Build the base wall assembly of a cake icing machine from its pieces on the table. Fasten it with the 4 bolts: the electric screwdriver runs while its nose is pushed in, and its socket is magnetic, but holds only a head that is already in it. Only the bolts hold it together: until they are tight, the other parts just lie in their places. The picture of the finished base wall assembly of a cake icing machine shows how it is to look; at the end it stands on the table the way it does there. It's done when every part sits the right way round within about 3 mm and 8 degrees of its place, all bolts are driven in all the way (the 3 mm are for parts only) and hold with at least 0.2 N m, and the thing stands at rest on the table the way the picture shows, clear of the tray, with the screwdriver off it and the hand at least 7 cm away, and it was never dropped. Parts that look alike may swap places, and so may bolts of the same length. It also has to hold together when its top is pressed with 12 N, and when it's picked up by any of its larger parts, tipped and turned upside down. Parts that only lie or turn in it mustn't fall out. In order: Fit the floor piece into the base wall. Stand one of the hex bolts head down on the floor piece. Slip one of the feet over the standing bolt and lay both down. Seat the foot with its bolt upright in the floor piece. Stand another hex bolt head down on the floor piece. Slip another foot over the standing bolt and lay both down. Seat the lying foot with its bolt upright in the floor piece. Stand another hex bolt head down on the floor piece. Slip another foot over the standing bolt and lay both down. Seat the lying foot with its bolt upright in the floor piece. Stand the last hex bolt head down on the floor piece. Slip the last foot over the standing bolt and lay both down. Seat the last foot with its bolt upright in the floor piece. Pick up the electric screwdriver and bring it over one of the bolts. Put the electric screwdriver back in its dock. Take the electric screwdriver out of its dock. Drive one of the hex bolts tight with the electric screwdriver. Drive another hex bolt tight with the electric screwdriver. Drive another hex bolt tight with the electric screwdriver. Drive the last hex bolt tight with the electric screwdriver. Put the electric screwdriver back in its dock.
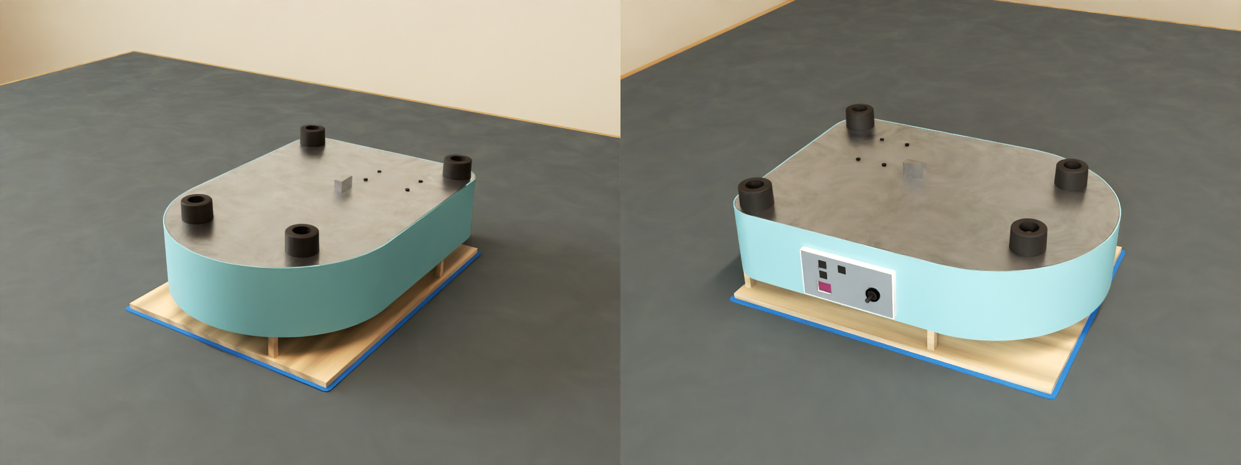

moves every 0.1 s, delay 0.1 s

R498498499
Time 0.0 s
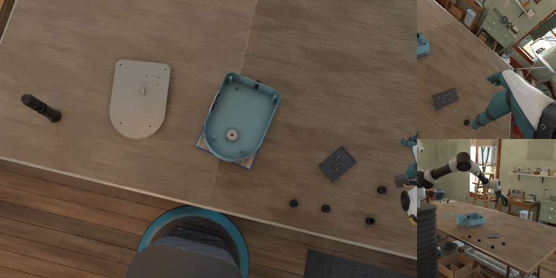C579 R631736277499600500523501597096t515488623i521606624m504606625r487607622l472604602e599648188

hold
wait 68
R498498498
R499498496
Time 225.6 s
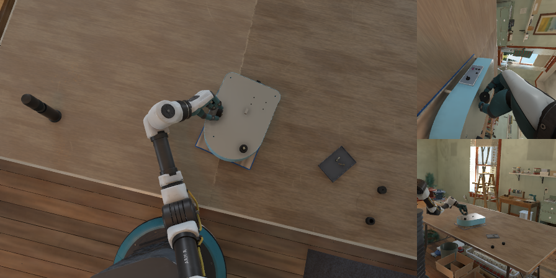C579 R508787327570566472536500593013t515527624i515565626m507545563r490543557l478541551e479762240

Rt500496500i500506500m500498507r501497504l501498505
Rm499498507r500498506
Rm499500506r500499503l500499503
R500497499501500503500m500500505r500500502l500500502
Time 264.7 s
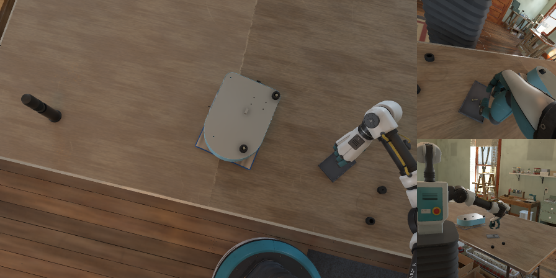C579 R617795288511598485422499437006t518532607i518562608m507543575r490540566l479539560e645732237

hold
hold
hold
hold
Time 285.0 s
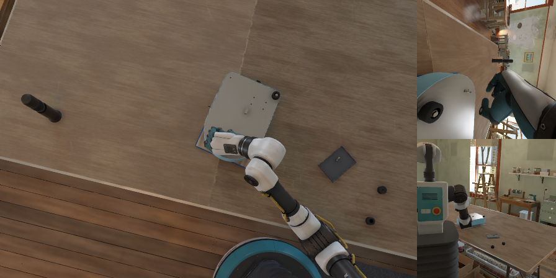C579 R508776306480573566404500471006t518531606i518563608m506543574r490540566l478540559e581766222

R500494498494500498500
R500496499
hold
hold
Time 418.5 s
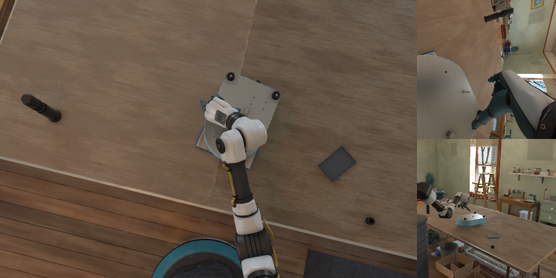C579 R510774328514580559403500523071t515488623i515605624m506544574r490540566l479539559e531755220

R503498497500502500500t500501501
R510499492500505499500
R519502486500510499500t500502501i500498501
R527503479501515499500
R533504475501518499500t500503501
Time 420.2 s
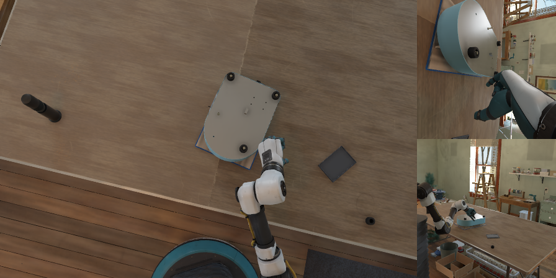C579 R559783292559577524458504591049t515503626i515590626m506544572r490540564l478539558e552776189

R538505474500521498500t500499500i500497500m500500502l501500501
R538504473500520498500t500508500i500489500m500500499r500500499l501500499
R537504473500520498500t500519500i501480500m500500497r500500497l501500497
R538504474500520498500t500522499i501479499m500500497
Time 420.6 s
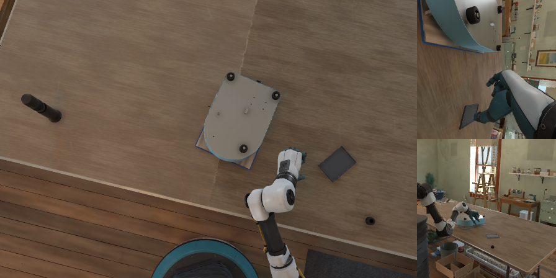C579 R575785281565575506486504599046t515503625i515586625m506544574r490540566l479539560e562775183

R540505475500521498500t500497499i500507500m500500501r500500501l500500501
R540505475500521498500t500491499i499513500
R539504475500521498500
R538504473500521499500t500499500i500501500m500500501
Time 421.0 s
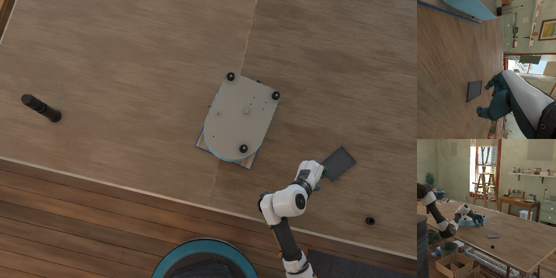C579 R589788272566574490511504599029t515516625i516577626m506543573r490540564l479539558e573772179

R538504473500520499500
R538505473500520498500t500505500
R539506473500521498500t500510500i500493500m500500499r500500499l500500499
R539508473500521498500t501516498i501486498m500500497r500500497l500500497
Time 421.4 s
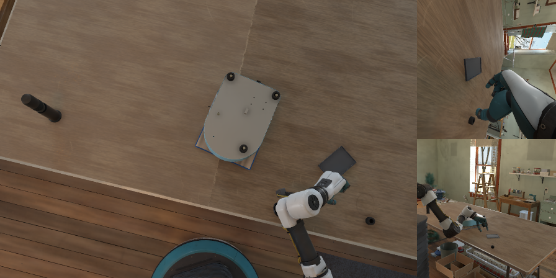C579 R607790259561573470542503591036t515511624i515583626m506543574r490540566l479539559e585766175

R539508473500521498500t501525495i502476495
R539507473500520498500t499497500i499501500m500500501r500500502l500500501
R540505473500520499500r500500502l500500502
R541505473500520499500t499487502i498511502
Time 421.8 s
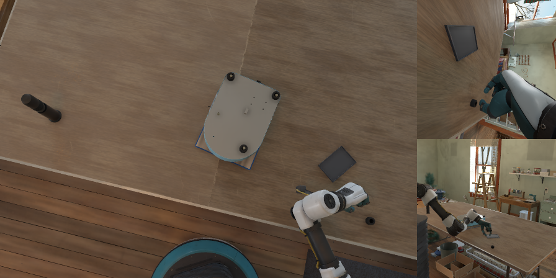C579 R620794249553572455563502577008t516531622i517564623m506543571r490540563l479539557e596757173

R539505473500520499500t500496501r500500501l500500501
R531507478500517498500
R518511487500510499500
R506513495
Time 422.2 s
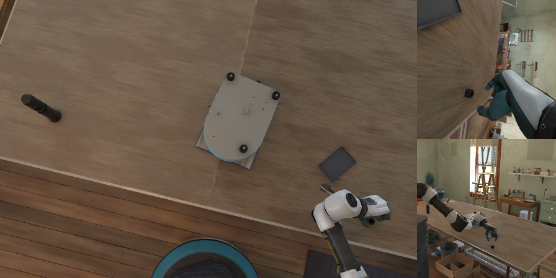C579 R637797237539571441583500555026t515518624i515576625m506543574r490540566l479539559e604748172

hold
hold
R499498500
hold
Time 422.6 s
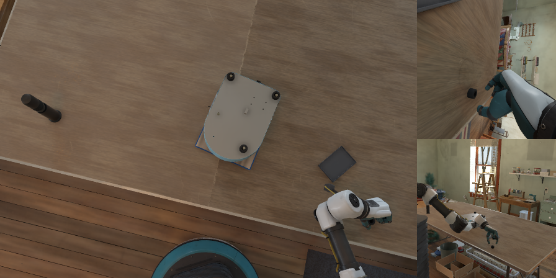C579 R639801236537571440585500552026t515518624i515576625m506543574r490540566l479539560e602750172

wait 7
R499503500
R498509501t500501500i500498500
R498513502
R498513502t500503500i500497500
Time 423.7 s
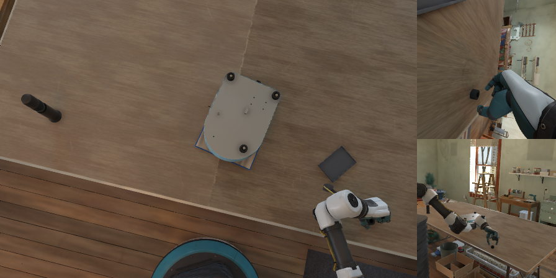C579 R639803236537571440585500553026t515518624i515576625m506543574r490540566l479539560e600752173

R499512501t500504500r500500499
R499511500t501508499i501494499m500500497r500500497l500500498
R499506499t501508499i501494499l501500497
Rt500499500i500500501m500500501r500500501l500500501
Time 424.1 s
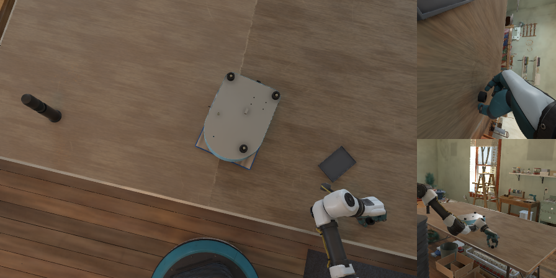C579 R638809237537571440585500552017t516524624i515571625m506543572r490540564l478539558e596757174

R499499500i499503501l500500502
Rl500500502
Rt500504500i500495500
Rt500505500
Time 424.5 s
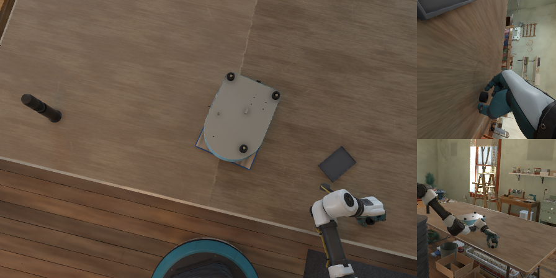C579 R638809237537571440585500553020t515523624i515573626m506543574r490540566l479539560e595758174

Rt500505500i500494500
Rt500504500i500494500
Rt500504500i500494500
Rt500501499i500497499
Rt500506499i501494498m500500498r500500498l500500498
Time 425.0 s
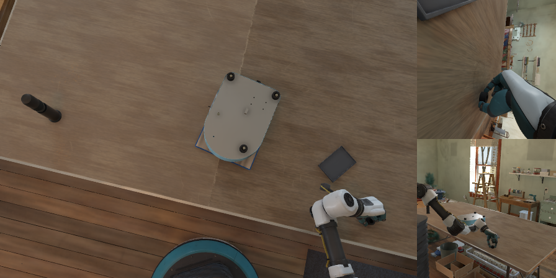C579 R638809237537571440585500553012t515528625i515566626m506543574r490540566l479539560e595758174

Rt500507498i501493498m500500497r500500497
Rt501508498i501493498m500500497l501500497
Rm500500497r500500497
Rm500500497r500500497l501501497
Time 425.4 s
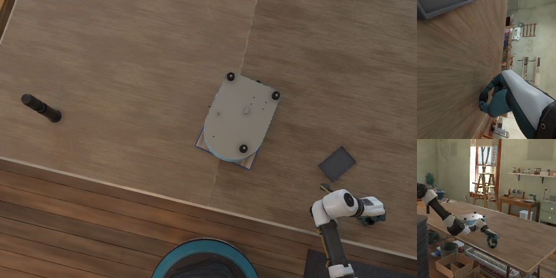C579 R638809237537571440585500553011t515528624i515565625m506543571r490540563l479539558e595758174

Rm500500497
Rm500500497r500500497l500500498
Rm500500497l500500498
Rm500500497r499501498
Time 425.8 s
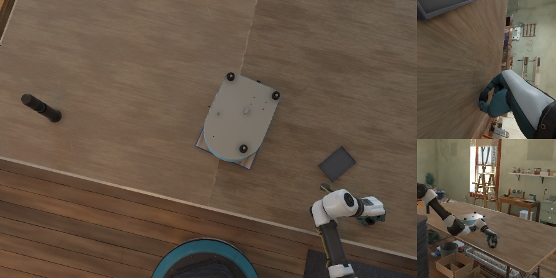C579 R638809237537571440585500553011t516528624i515565625m506544568r491540560l479540555e595758174

Rm500501498l500501499
Rl500501499
Rr500501499
Rl500501499
Rr500501499
hold
hold
Rr500501500
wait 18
R499494500
